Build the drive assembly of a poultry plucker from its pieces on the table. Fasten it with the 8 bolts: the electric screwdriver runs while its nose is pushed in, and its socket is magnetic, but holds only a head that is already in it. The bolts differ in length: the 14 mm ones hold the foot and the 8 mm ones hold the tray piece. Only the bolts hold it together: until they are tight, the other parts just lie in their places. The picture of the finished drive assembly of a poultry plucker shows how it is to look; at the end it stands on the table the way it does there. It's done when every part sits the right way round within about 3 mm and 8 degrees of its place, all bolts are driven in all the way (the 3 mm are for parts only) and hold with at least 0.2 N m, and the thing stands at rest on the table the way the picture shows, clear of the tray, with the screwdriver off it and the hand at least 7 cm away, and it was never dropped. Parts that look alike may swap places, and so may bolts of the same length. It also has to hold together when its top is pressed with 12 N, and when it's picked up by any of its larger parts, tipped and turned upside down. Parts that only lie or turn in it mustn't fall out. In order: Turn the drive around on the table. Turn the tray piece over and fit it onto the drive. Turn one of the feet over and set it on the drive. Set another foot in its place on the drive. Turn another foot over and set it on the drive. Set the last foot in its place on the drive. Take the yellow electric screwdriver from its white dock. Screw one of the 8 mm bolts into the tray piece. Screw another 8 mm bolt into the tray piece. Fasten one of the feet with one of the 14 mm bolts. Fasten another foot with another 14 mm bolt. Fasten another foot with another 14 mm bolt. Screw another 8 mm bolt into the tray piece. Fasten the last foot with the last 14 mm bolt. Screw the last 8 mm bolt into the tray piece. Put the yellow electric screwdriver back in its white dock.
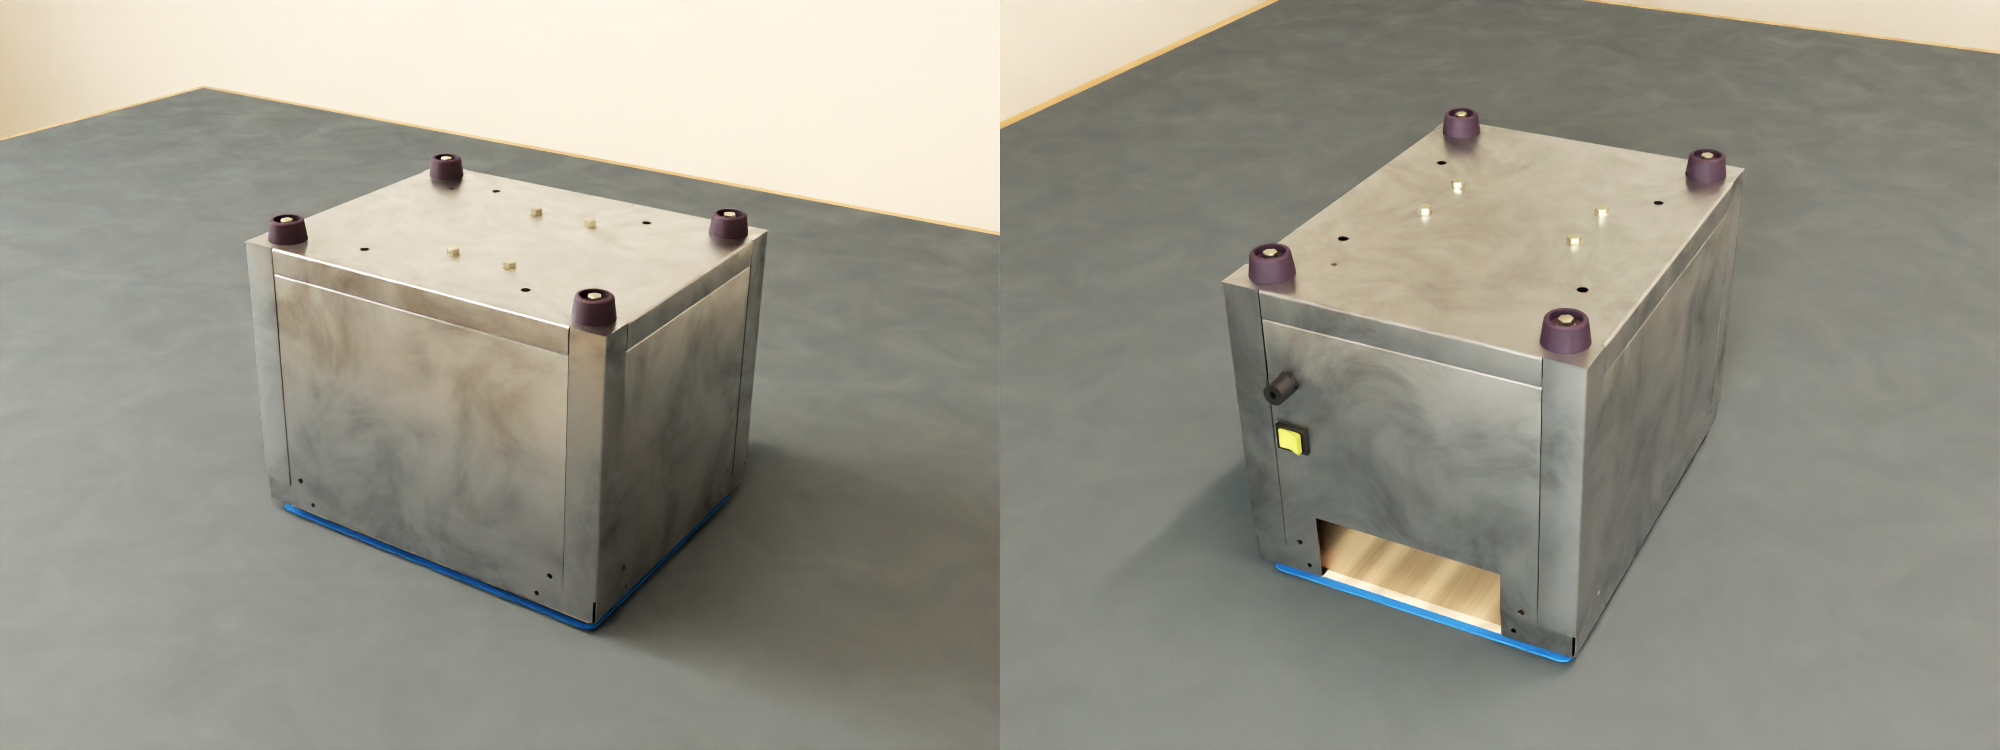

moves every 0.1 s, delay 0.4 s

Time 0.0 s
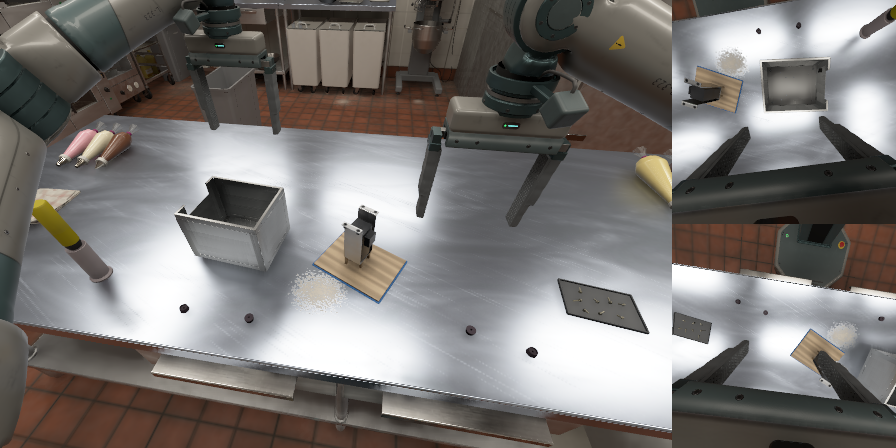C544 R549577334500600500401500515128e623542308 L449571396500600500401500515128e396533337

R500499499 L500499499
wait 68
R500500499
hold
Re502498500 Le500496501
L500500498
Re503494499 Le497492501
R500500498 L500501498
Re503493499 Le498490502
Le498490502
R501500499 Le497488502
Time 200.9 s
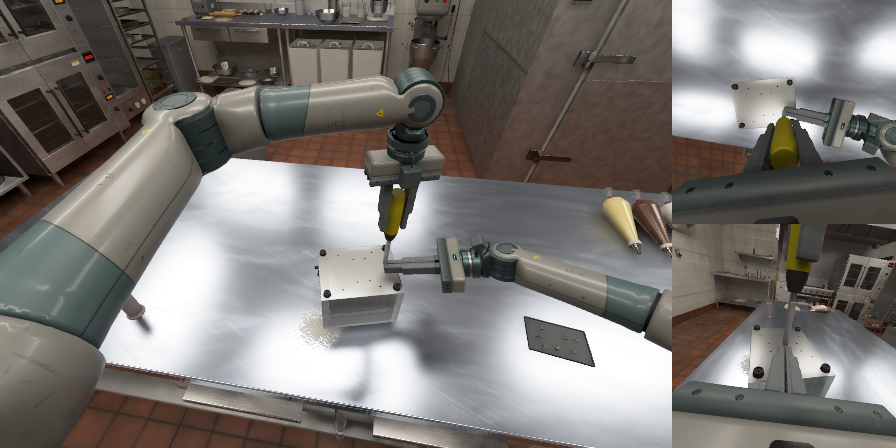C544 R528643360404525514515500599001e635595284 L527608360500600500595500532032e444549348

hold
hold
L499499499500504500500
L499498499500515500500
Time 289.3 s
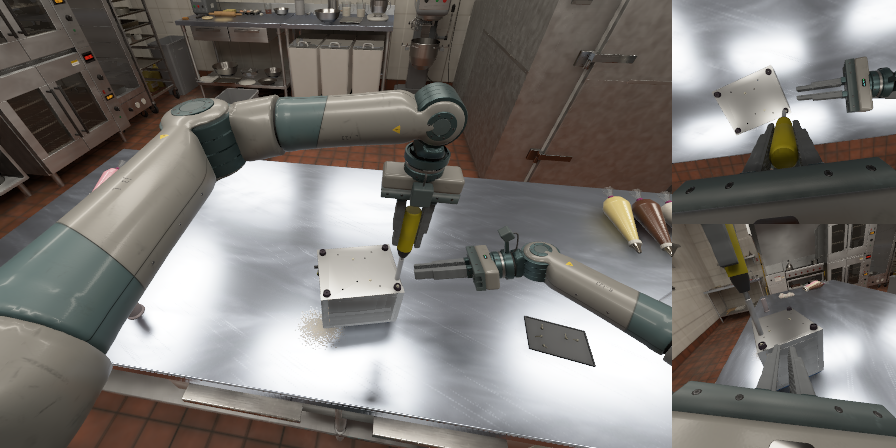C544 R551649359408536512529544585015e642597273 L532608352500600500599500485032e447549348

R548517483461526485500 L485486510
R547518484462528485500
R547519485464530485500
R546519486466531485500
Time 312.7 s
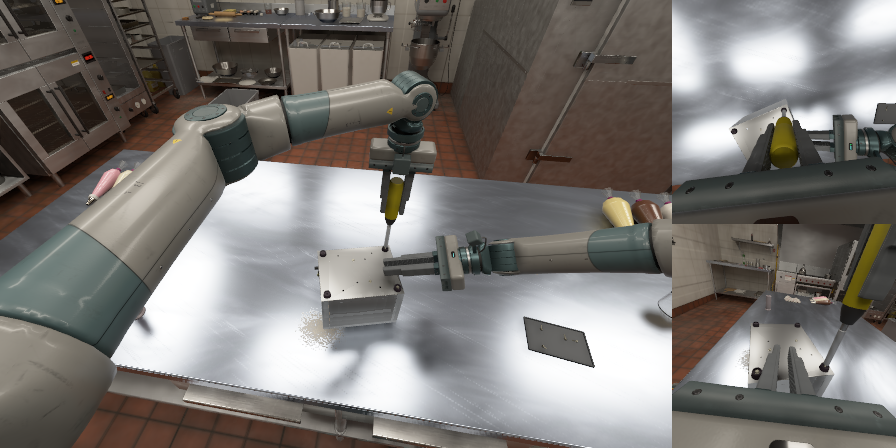C544 R528644361407533515516500599015e629563302 L531615381501600500599500485032e453553347

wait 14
L498499499
L499501499
L499504499
L499505499
L499506499
L499504499
hold
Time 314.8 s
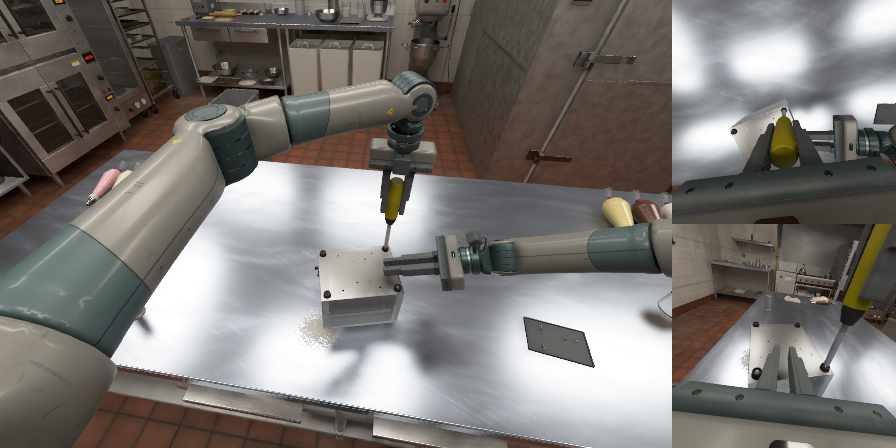C544 R528644361407533515516500599015e629563302 L531616381501600500599499485032e453553347

hold
L498503499
L498504499
hold
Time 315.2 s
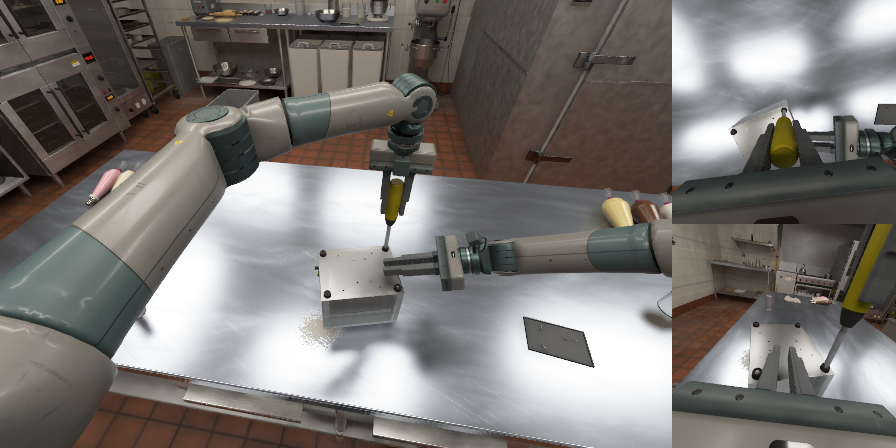C544 R528644361407533515516500599015e629563303 L531616382500600500599500485032e453554347

hold
hold
hold
hold
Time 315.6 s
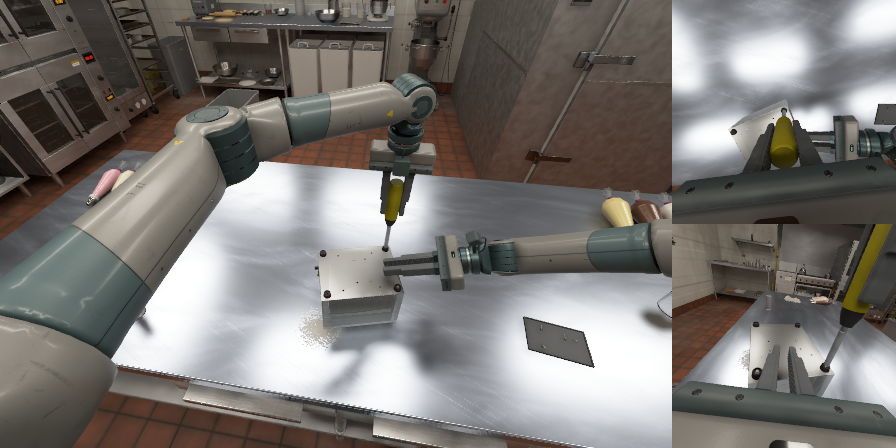C544 R528644361407533515516500599015e629563303 L531617382501600500599499485032e453554347

L499504499
hold
hold
hold
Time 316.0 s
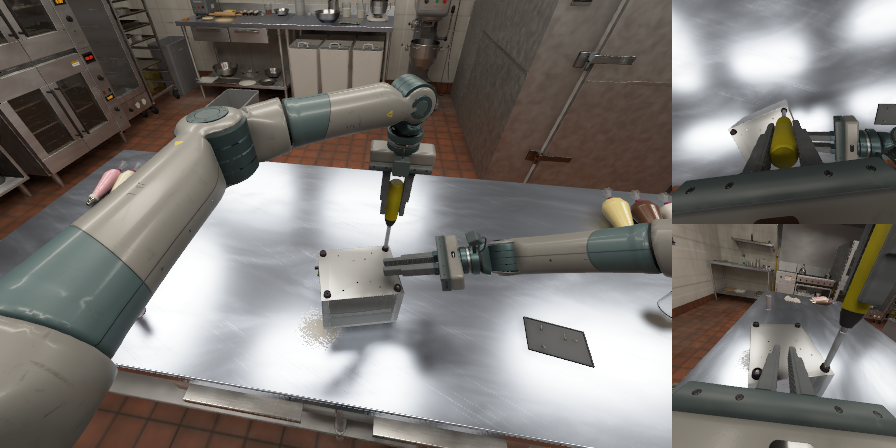C544 R528644361407533515516500599015e629563303 L531617382501600500599499485032e453554347

hold
L498504499
hold
hold
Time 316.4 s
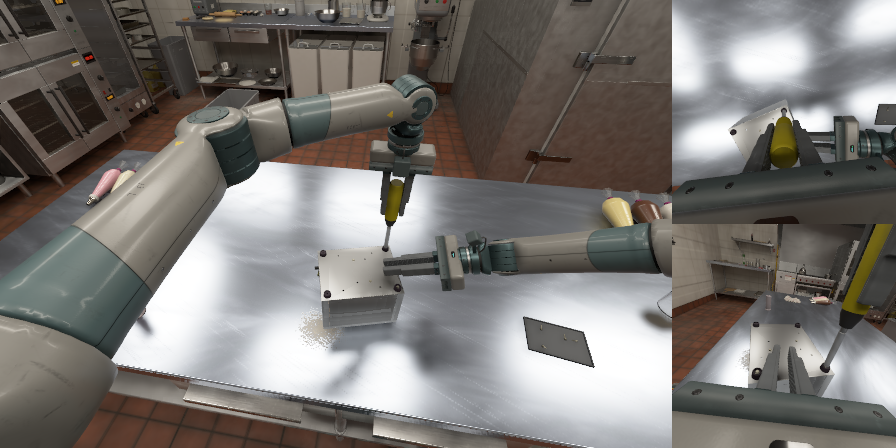C544 R528644361407533515516500599015e629563303 L531617382500600500599500486032e453554347

hold
L499504499
hold
hold
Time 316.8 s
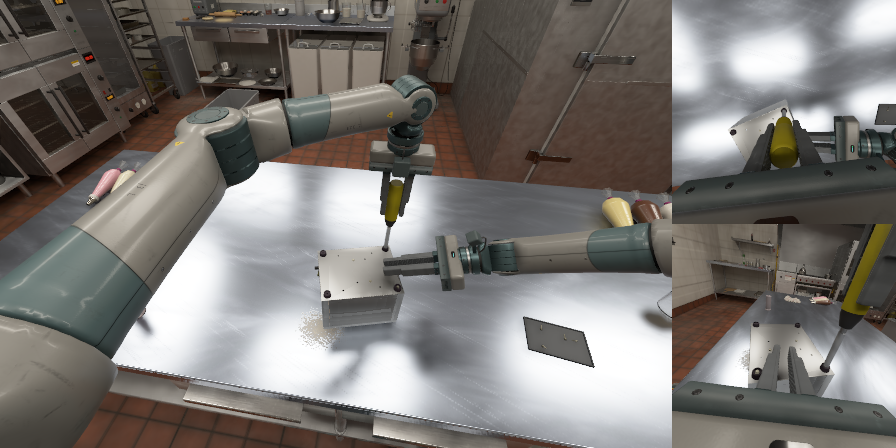C544 R528644361407533515516500599015e629563303 L531617382501600500599499485032e453554347

hold
L498504499
hold
hold
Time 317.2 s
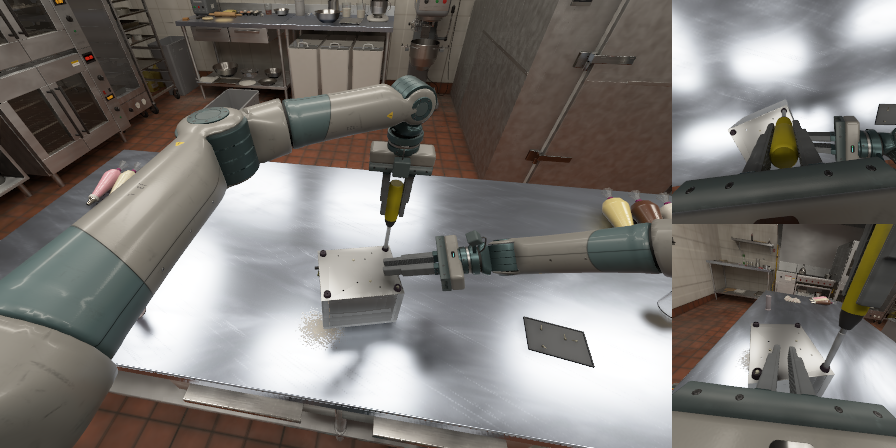C544 R528644361407533515516500599015e629563303 L531617382500600500599500485032e453554347

hold
L499504499
hold
hold
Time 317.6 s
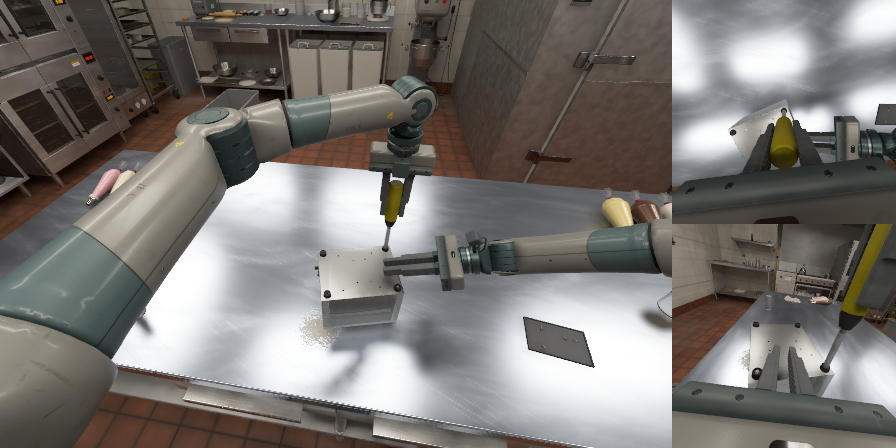C544 R528644361407533515516500599015e629563303 L531617382501600500599499485032e453555347

hold
L498504499
hold
hold
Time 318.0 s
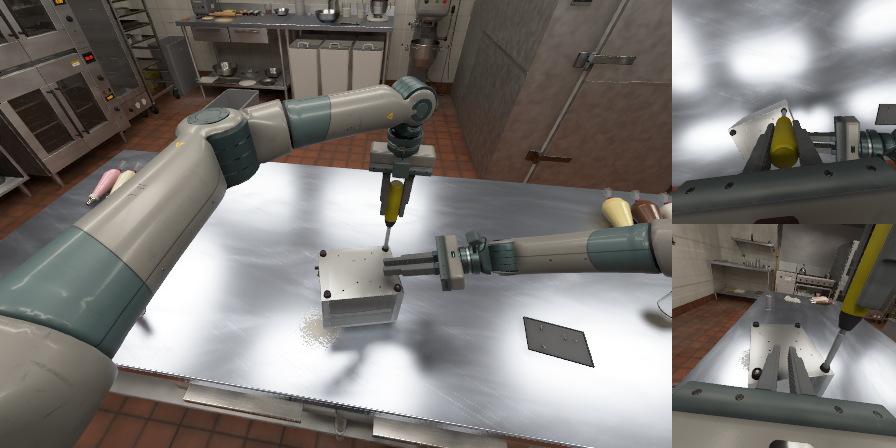C544 R528644361407533515516500599015e629563303 L531618382500600500599500485032e453555347

hold
L499504499
hold
hold
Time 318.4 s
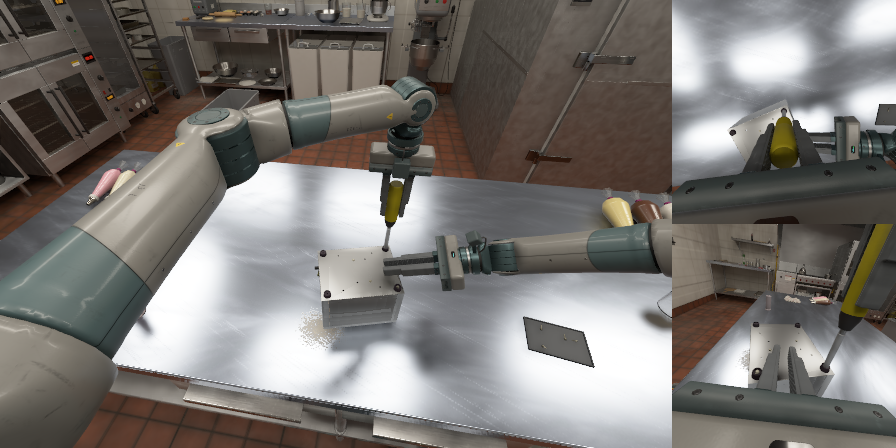C544 R528644361407533515516500599015e629563303 L531618382501600500599499486032e453555347

L498504499
hold
hold
hold
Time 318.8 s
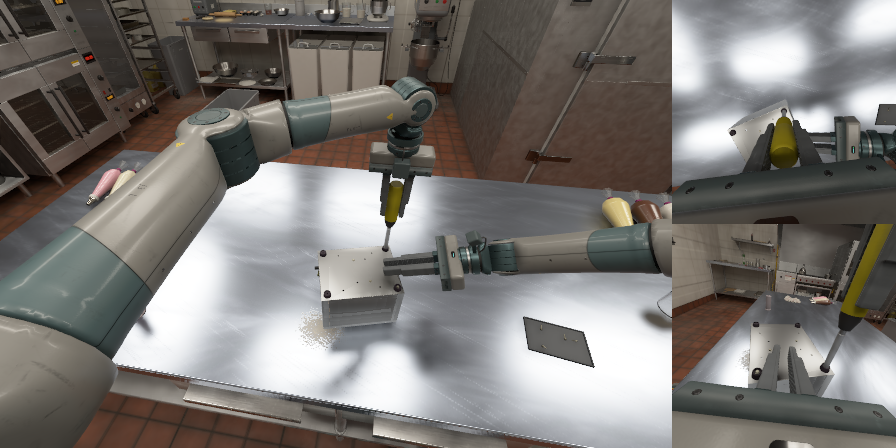C544 R528644361407533515516500599015e629563303 L531618382500600500599500486032e453555347

L499505499
hold
L499504499
hold
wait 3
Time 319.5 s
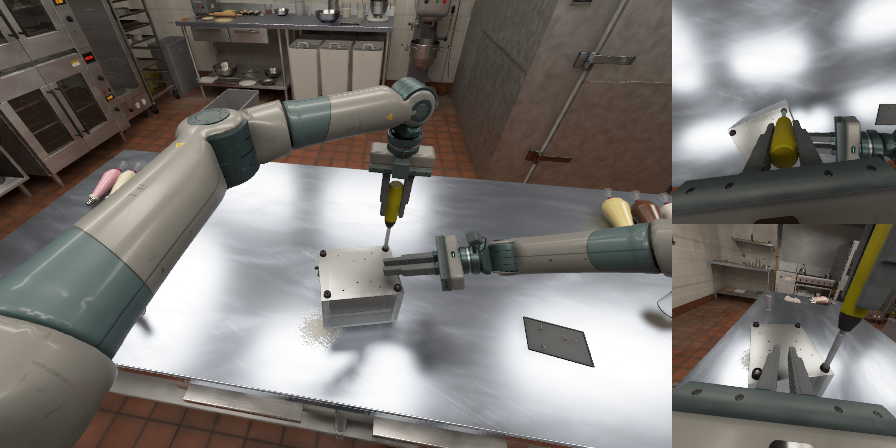C544 R528644361407533515516500599015e629563303 L531618382500600500599500486032e453555347

hold
hold
Le501499500
hold
hold
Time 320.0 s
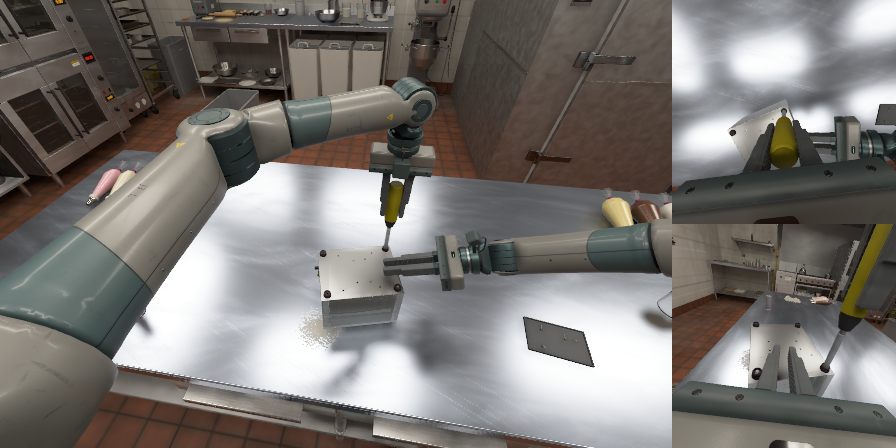C544 R528644361407533515516500599015e629563303 L531618382500600500599500486032e453555347

hold
hold
hold
L498501499
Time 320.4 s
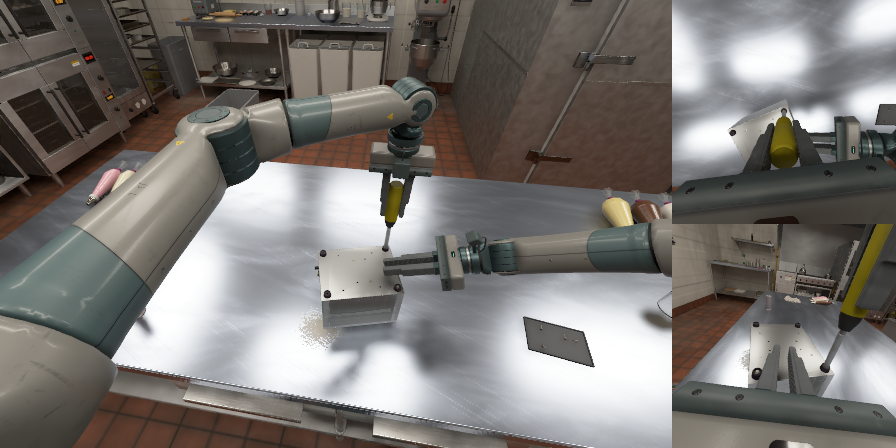C544 R528644361407533515516500599015e629563303 L531618382500600500599500485032e453554347

L498498499
L498497499
hold
L499502498
L499505498
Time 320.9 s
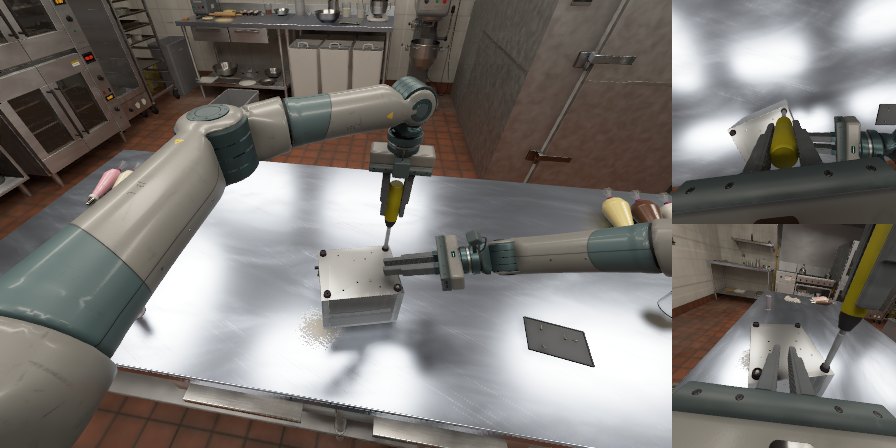C544 R528644361407533515516500599015e629563303 L531617382501600500599499485032e453553347

L499507498
L498507499
hold
hold
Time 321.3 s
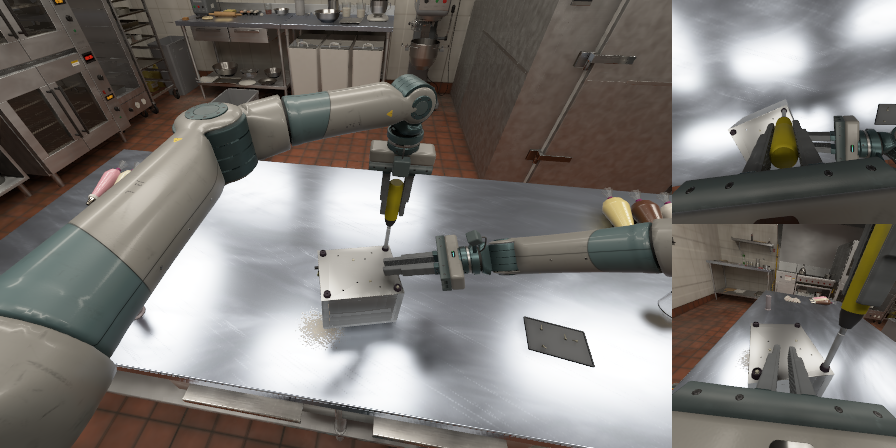C544 R528644361407533515516500599015e629563302 L531617381501600500599499485032e453553347

hold
hold
hold
hold
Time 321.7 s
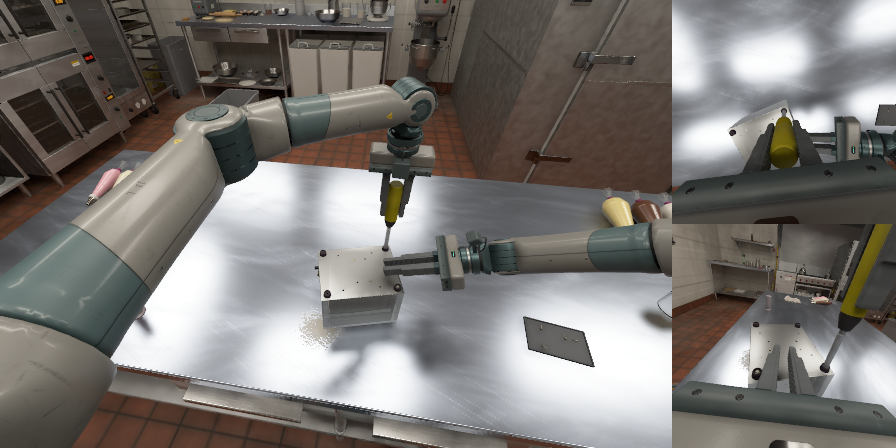C544 R528644361407533515516500599015e629563303 L531618382501600500599499486032e453553347

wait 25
R500499499
R504498498 L499503499
R510497498501500499500 L499501499
R521496497504502497500 L499498499
R532495496509503495500 L499494499
R543494495518506490500 L498488497
R551493496526509486500 L497481494
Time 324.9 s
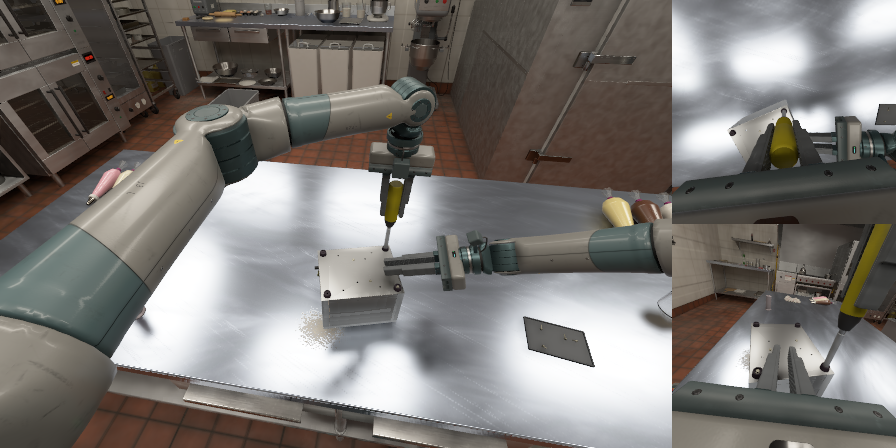C544 R529643361407533515516500599015e630563302 L531618382501600500599499485032e453553347

R556493496533511480500e545494443 L494471488
R559494495535511475500 L490467480
R560496495535510469500e538504436 L484466470
R562499495532509465500 L480466462
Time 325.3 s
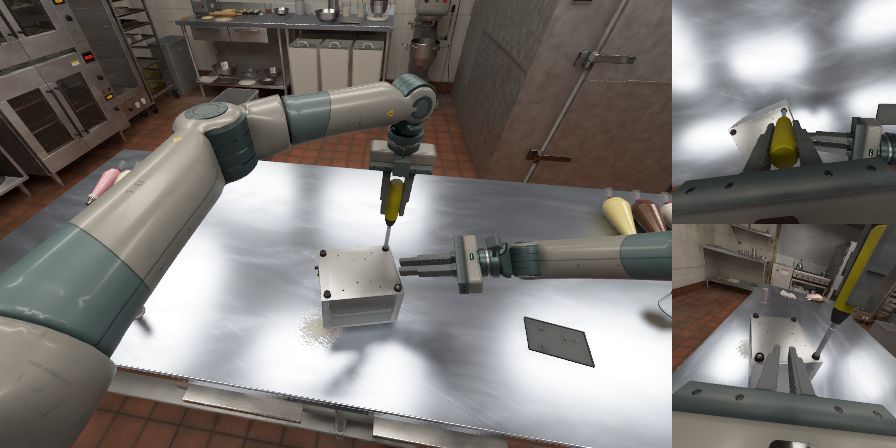C544 R541642359411538526521482596015e640560291 L531615381501600500599499485032e452552347

R564503494528507461500e527516437 L479468460
R567507492523505457500e521517443 L481473462499500501500
R570510490517502454500e516510454 L485480470
R572514488511498453500e511501467 L489486479
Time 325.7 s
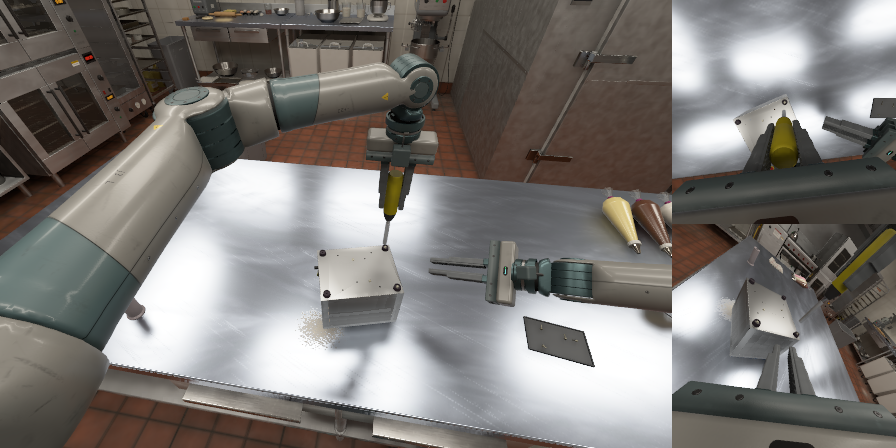C544 R560641359429547553519441578015e654561270 L527605373501600501599499485032e446547348

R573518486504494453500 L493491488
R573520485498491454500
R572523483493487456500
R570527482488484459500e499481508 L498498498
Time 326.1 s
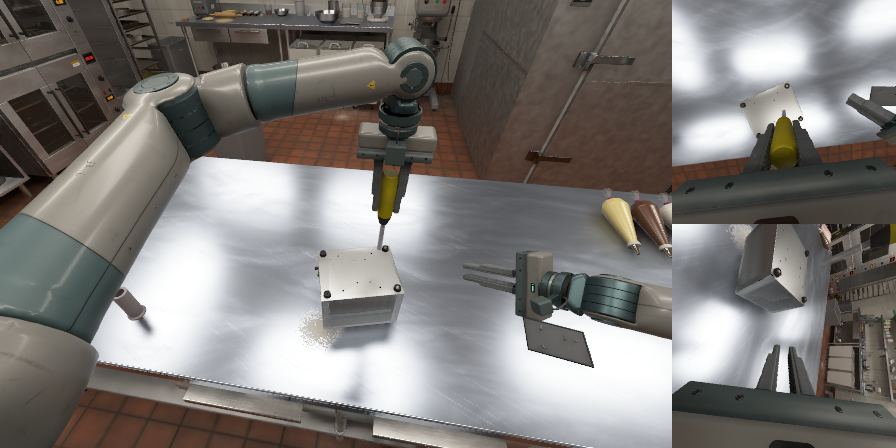C544 R583644357458561567487423562015e660564253 L523597363500600501599500485032e440542348

R569531482483480463500
R567534481479477468500e495489518
R565535481477473473500 Le501498501
R563537480475471479500e491492528
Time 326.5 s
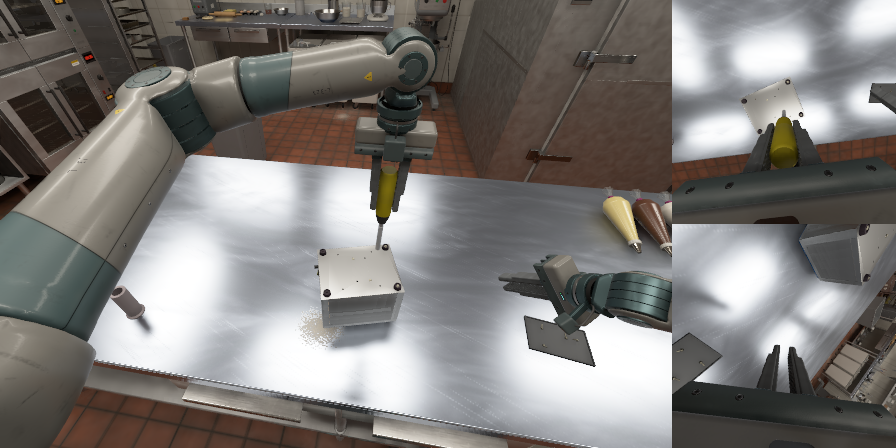C544 R607651352484578561445442560015e661557250 L522596362500600500599500485032e439541348

R559536481475470484500
R554537481476469489500
R546535483478471493500e489519528
R539534485480473496500e489529525 Le501499500
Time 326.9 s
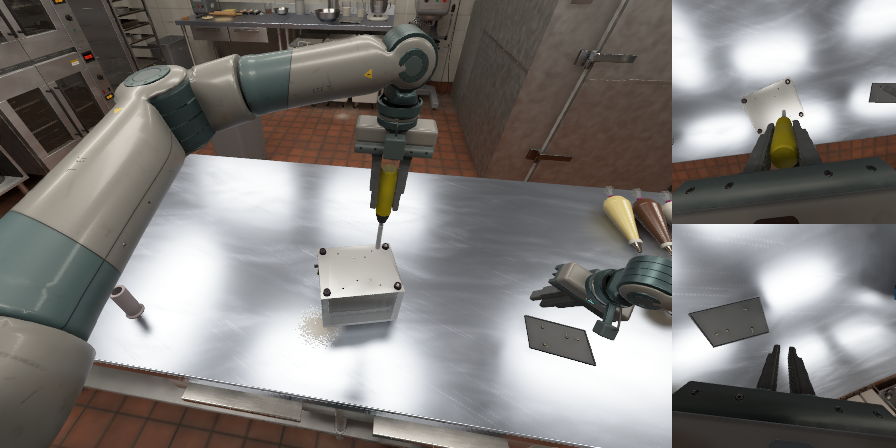C544 R628663346498593538416478549015e660553256 L522596362500600500599500485032e439542348

R528530488485479498500
R518525493490486499500
R510520495494492499500
R504512498
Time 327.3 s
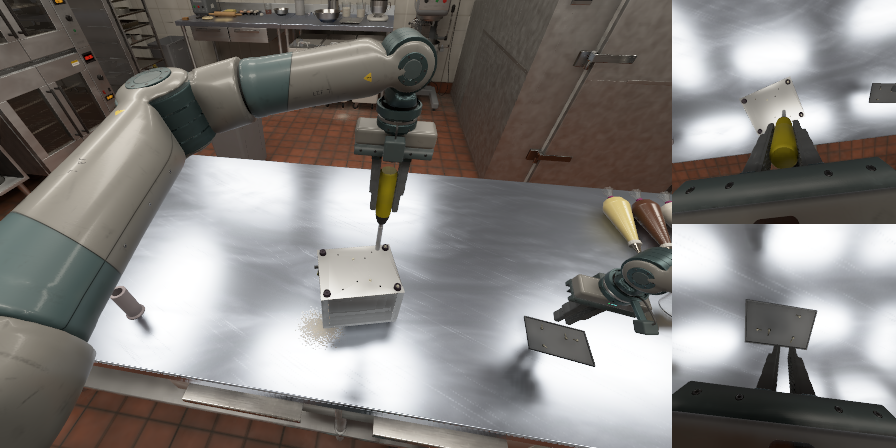C544 R645674340500599512403497522015e657557264 L522595362500600500599500485032e439541347

R502506499
hold
hold
hold
